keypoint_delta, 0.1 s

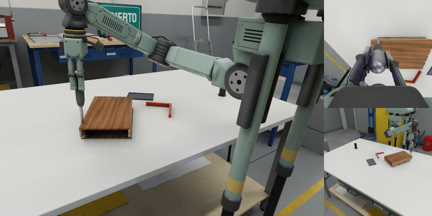R -268 242 732, -2 100 -1, -8 1 100, 33. Base. Camera 460, 2 40 92, 100 -5 0

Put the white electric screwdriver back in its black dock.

R500500483498502532501498496 B500500500
